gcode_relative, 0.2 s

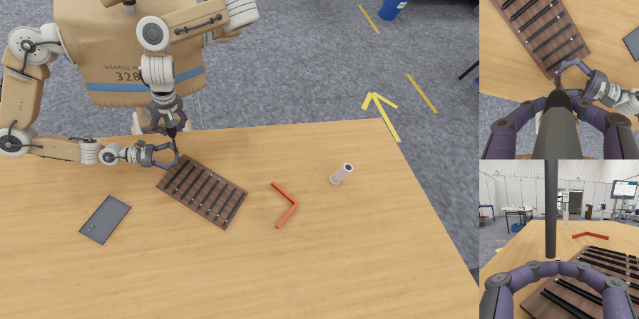R 329 31 843, 31 95 -4, 95 -31 0, 0, tips 0 -7 130, 0 5 130. L 316 21 995, 1 0 -100, 12 -99 0, 23, tips 0 19 145, 0 -21 146. Base. Camera 794 -9 1637, -42 27 -86, 35 93 12

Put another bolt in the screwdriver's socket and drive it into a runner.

T1 G91 G1 X-2.6 Y-2.3 Z1.2
T2 G91 G1 X0.0 Y0.0 Z0.0 A0.0 B0.0 C0.0 S8.0
